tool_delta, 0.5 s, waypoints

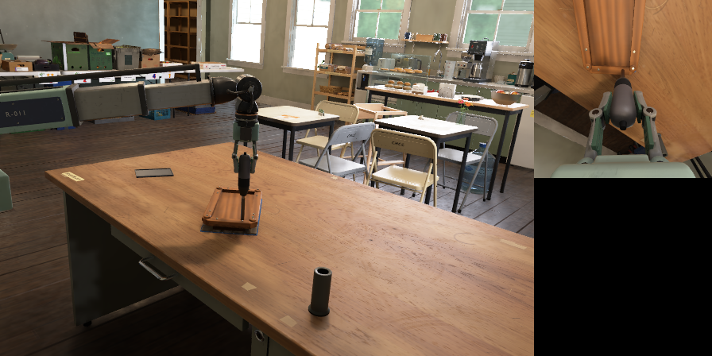R -43 371 1238, 1 100 -1, 100 -1 4, 34. Base. Camera 578, 2 31 95, 100 -6 0

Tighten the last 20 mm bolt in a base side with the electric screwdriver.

R500500508501500500490
